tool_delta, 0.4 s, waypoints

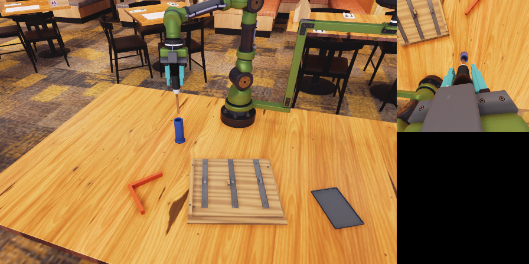R -96 432 886, -2 98 -19, -100 -1 5, 39. Camera 720, -1 60 80, 100 2 0

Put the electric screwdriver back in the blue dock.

R481502580500500501491
